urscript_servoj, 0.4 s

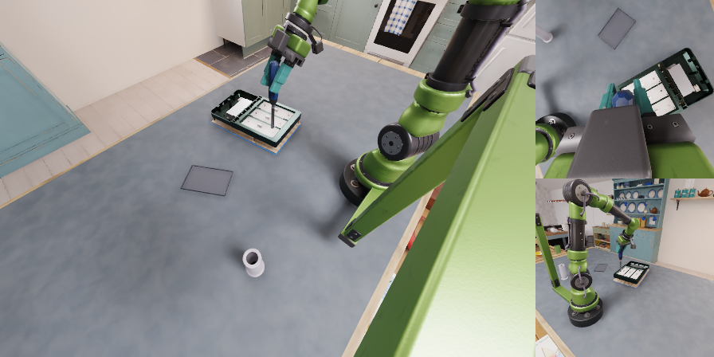R joints 27 2 19 113 15 77 -125, 358 66 234, 14 54 -83, 98 -20 3, 31. Camera 27 448 533, 36 -41 -84, -75 -67 0
servoj([0.4722, 0.0401, 0.3271, 1.9790, 0.2542, 1.3473, -2.1822])
rq_move(170)

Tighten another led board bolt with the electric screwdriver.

servoj([0.4732, 0.0539, 0.3231, 2.0119, 0.2778, 1.3044, -2.1993])
rq_move(255)
